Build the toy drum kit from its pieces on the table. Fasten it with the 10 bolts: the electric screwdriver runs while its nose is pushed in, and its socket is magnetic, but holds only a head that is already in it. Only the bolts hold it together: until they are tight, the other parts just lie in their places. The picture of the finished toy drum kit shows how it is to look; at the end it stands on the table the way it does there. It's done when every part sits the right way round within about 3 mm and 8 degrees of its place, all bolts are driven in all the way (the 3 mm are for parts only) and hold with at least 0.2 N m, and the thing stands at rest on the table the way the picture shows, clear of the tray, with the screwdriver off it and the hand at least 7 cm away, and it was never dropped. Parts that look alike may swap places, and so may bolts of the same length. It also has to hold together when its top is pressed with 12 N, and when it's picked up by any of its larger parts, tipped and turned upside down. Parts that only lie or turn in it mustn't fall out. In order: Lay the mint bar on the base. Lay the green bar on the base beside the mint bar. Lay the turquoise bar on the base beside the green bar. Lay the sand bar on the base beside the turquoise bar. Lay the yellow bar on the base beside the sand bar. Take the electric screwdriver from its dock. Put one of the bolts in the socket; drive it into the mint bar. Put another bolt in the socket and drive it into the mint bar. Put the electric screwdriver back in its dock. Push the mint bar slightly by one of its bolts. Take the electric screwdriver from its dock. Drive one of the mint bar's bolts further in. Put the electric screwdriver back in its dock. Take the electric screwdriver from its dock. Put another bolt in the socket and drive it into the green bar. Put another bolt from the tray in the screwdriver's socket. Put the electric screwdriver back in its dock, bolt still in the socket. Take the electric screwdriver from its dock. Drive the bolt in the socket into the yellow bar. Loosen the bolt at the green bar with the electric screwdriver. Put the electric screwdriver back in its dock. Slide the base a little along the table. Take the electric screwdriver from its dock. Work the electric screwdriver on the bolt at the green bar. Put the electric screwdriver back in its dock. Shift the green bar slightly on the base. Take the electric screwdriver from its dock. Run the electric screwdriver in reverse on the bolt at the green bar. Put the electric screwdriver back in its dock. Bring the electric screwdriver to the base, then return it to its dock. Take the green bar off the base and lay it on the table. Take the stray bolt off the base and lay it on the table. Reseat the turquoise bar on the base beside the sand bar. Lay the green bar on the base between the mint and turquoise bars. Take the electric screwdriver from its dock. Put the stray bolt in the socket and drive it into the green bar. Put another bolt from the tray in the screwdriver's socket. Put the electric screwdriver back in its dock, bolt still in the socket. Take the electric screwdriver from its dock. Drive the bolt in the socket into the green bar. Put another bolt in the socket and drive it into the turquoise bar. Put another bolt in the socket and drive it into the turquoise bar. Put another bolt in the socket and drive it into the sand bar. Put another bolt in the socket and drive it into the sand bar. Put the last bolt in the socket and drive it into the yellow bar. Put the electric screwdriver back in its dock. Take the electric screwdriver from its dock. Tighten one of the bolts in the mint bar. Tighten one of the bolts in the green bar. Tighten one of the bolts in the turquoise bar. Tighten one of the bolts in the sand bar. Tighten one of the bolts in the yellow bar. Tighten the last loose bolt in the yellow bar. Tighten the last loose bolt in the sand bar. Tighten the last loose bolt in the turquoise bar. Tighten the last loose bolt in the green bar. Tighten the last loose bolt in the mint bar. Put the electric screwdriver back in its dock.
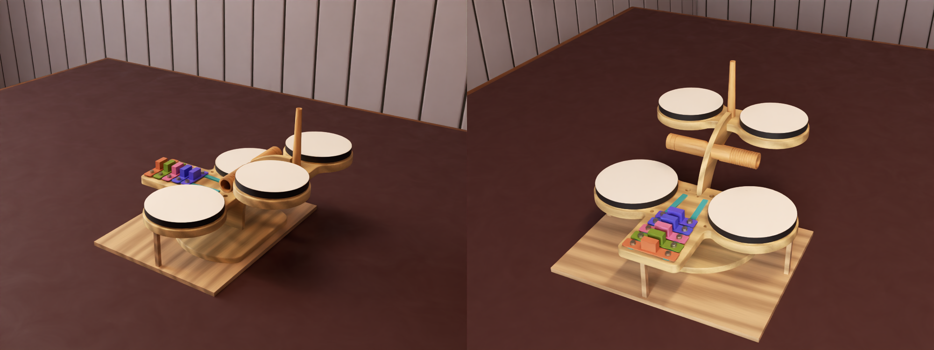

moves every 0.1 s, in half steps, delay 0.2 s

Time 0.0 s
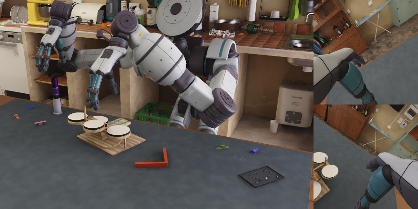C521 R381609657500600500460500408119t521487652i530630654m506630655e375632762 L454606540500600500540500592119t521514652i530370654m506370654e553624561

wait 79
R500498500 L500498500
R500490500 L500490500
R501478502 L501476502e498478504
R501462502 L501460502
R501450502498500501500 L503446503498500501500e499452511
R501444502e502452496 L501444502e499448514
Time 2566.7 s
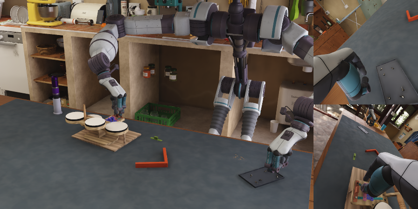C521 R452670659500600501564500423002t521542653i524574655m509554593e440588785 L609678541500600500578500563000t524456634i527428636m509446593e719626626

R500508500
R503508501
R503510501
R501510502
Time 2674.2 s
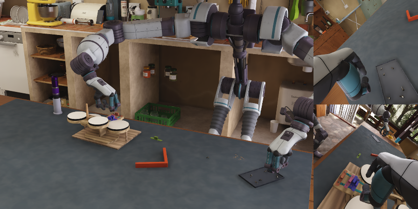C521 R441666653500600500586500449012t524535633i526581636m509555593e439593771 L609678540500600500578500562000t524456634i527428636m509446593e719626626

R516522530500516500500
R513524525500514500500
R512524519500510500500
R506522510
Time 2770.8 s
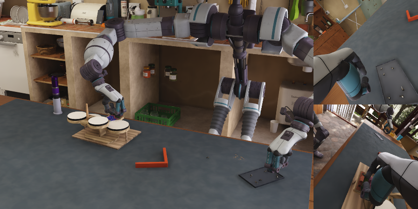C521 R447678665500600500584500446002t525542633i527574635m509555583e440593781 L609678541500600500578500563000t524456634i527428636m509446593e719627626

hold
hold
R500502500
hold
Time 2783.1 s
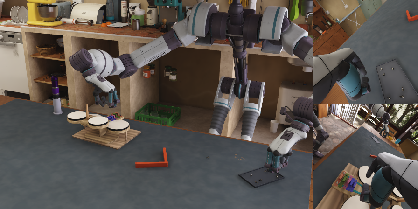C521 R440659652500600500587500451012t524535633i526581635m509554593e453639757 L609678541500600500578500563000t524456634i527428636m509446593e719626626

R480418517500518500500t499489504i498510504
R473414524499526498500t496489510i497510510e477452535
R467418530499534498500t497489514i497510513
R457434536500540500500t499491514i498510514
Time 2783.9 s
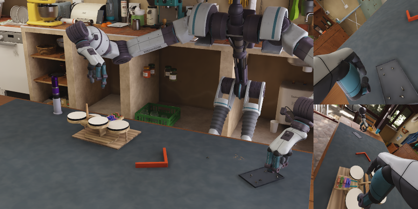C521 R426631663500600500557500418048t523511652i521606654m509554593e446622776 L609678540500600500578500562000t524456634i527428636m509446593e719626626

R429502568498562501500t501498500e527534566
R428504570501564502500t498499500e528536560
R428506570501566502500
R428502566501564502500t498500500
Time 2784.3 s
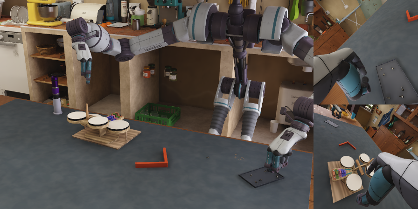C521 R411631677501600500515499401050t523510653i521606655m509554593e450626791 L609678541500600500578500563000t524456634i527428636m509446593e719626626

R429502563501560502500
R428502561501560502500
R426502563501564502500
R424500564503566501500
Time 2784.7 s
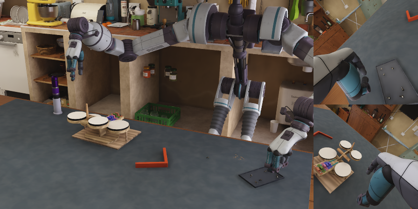C521 R394631692501600499465499406050t521510653i521606655m509554593e454628801 L609678541500600500578500562000t524456634i527428636m509446593e719626626

R425500565503566501500
R425500565502566503500
R423500566502566503500
R428500561503560501500
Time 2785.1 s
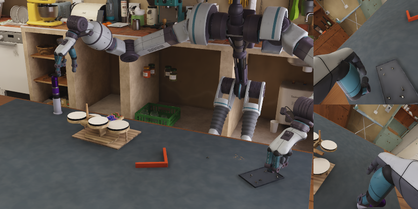C521 R380631704501600499430500429050t521510653i521606655m509554593e457629805 L609678541500600500578500562000t524456634i527428636m509446593e719626626

R437502551503552501500
R452504540504540502500
R469504529502528503500
R483500518501516502500
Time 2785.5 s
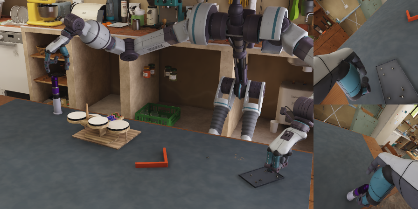C521 R367631715501600499408501460050t521510653i521606655m509554593e456627805 L609678541500600500578500563000t524456634i527428636m509446593e719626626

R494502509
hold
R500502500
hold
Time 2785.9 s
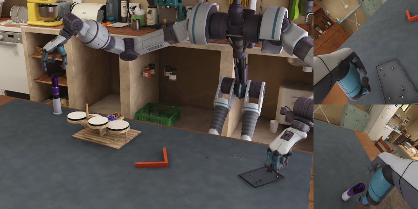C521 R364631718500600499406500466050t521510653i521606655m509554593e456627805 L609678541500600500578500562000t524456634i527428636m509446593e719626626

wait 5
Rt500499500i500501500
Rt500495501i502506501m499501511
Rt500487501i506511501m498514538
Rt500483500i509517499m499549556
Rt500483498i508516498m501565545
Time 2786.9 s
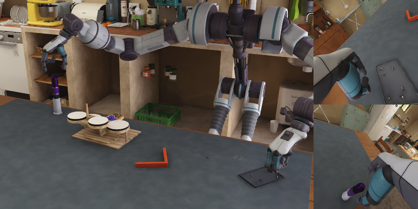C521 R364631718500600500406500466056t521506654i523611656m508554601e456627805 L609678541500600500578500562000t524456634i527428636m509446593e719626626

Rt500489498i506511498m502556521
Rm502531503
Rm501514499
hold
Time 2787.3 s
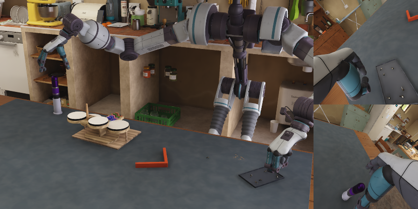C521 R364631718500600500406500466118t521487652i533630654m509621655e456627805 L609678541500600500578500562000t524456634i527428636m509446593e719626626

hold
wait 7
R498504501t500508501i500497501m500496500
R499512503497500499500t500511501i500493501m500492500
R496526505494500499500t500513501i500490501m500490501
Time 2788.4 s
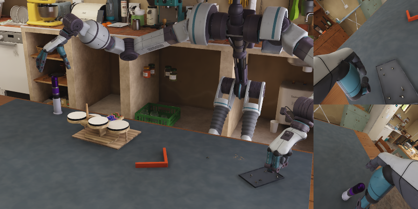C521 R364631718500600500406500466119t521488652i533629654m509629654e456627805 L609678541500600500578500562000t524456634i527428636m509446593e719626626

R494542509493500500500t500511500i501490499m500489500
R493552507493500500500t500511500i501491499m500489500
R493556504494500499500t500510500i500491500m500489500
R494560501t500507500i500490500m500490500
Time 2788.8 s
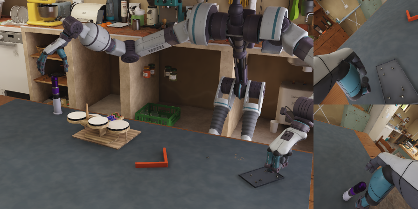C521 R363637719501600496406499466094t521503653i534617654m509617654e459634806 L609678541500600500578500562000t524456634i527428636m509446593e719626626

R499568498t500506500i500489500m500490500
R502570496498500501500t500504500i500495500m500495500
R503568493t500504500i500495500m500495500
R501560494t500501500i500499500m500499500
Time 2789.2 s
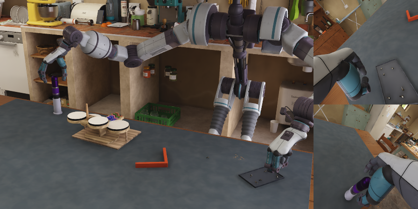C521 R363652719501600493406499466070t521513653i534603654m509604654e463640805 L609678541500600500578500563000t524456634i527428636m509446593e719626626

R502550496t500503500i500497500m500498500
R501538497t500504500i500497500m500498500
R501528497i500497500m500497500
R502520499t500499500i500500501m500499500
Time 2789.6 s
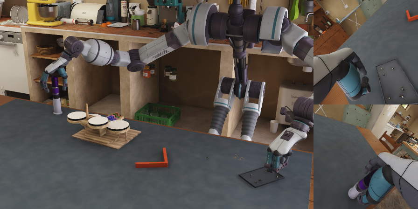C521 R363662718501600493406499466065t521516653i534601654m509602654e466645805 L609678541500600500578500562000t524456634i527428636m509446593e719626626

R502512499t500498500i500501500
R500506500
hold
hold
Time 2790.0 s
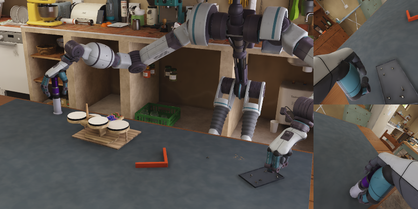C521 R363665717501600493406499466063t521516653i534600655m509600655e467646805 L609678541500600500578500562000t524456634i527428636m509446593e719626626

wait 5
Rt500504500i500496500m500496500
R499502498t500505500i500495500m500495500
Rt500508500i500492500m500495500
Rt500504500i500495500m500495500
R500502500t500504500i500495500m500495500
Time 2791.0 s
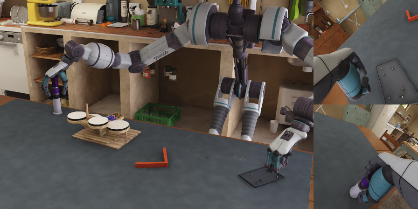C521 R363666717501600493406499466054t522521653i534595655m509595655e467646805 L609678541500600500578500562000t524456634i527428636m509446593e719626626

Rt500503500i500497500m500495500
Rt500504500m500497500
Rt500505499i500497499m500497499
Rt501512498i499493499m500494498
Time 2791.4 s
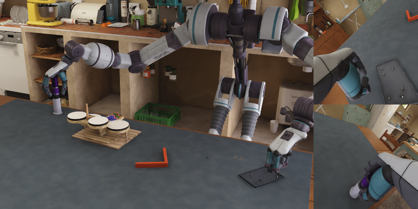C521 R363665717501600493406499466044t522525653i534590654m509590654e467646805 L609678541500600500578500562000t524456634i527428636m509446593e719626626

Rt501514497i499492499m500493498
Rt501517496i499491499m500491498
Rt501517496i499492498m500492498
Rt500511498i500495499m500495499
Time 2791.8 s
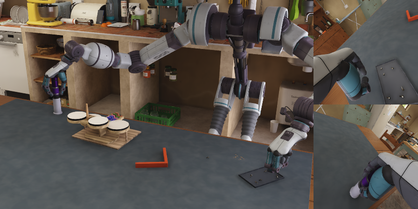C521 R363666717501600493406499466028t522535652i533582653m509583653e467646805 L609678541500600500578500562000t524456634i527428636m509446593e719626626

Rt500506499i500498500m500497500
Rt501513497i500495499m500494499
Rt501515496i499493499m499493498
Rt502521494i499491498m499491497
hold
Rt502522494i499490498m500489497
Rt501521494
Rt501520495i499491498m500490497
Rt501517495i499493498m500491497
Rt501515496i499494498m500493498
Rt501513497i499495498m500494498
Rt501511498i499496499
Rm500495498
Rt501518495i499493498m500492497
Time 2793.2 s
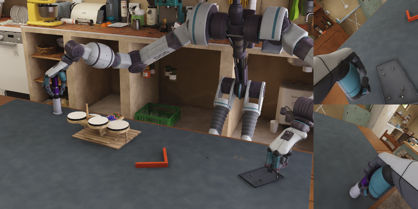C521 R363665717501600493406499466025t522535652i534580654m509581654e467646805 L609678541500600500578500562000t524456634i527428636m509446593e719626626

Rt502527491i499488496m499487495
Rt502527491
Rt502528491i498487497m499486495
hold
Ri498487496m500486495
hold
hold
hold
hold
hold
hold
hold
hold
hold
hold
hold
hold
Rt503529490
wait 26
R500502500 L497500502500498500500
R500498500 L491500508500494500500
R502492499 L479500523500486500500
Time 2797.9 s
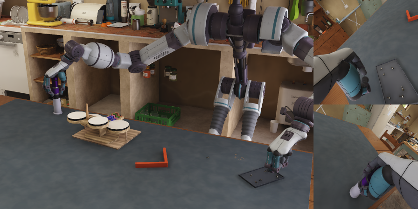C521 R363665717501600493406499466025t523535653i534580654m509581654e467646805 L609678541500600500578500563000t524456634i527428636m509446593e719627626

R500482500m499485494 L463500542500478500500
R501470502 L452500558500470500500
R500460504t503528490 L447502566499462503500
R500456504t503528491 L443502571499458503500
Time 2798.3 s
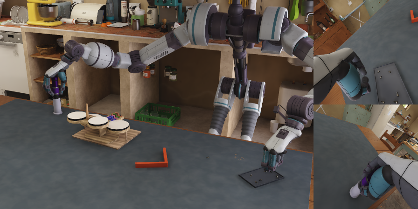C521 R363664717501600493406499466025t523535653i534580654m509581654e466645805 L603678547500600500570500572000t524456634i527428636m509446593e718629627

R497450502m500486495 L438498571500456500500
R497444502 L436498571500456500500e441546492
R499436503t502527491 L434498572500458500500
R507432500i498488496 L436500571500460500500
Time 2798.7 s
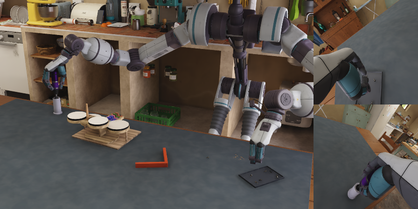C521 R363654718501600493406499466025t524535653i534580654m509581654e464641805 L591678561498600500545501589000t524456634i527428636m509446593e710638627

R518432496502496499500i498488497m499487495 L438502571500460500500
R532438483502490499500t501526492 L438500571499458498500e403554492
R549448465502484499500 L437500577499456498500
R563458449502478499500t501525492 L436506575499456498500
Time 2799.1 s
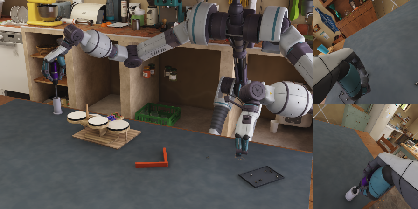C521 R366640717501600494407499463025t524535653i534580654m509581654e460636805 L576678577496600499512502599000t524456634i527428636m509446593e693650626

R575468439502472499500t501524492i498489496 L443518568501460497500e391550506
R583474437500468500500t501523493m500488495 L450532557501464497500
R584478438500468500500i498489497 L459542544501468497500
R582480439502468499500t501525492m500487495 L470544531501476497500e444528516
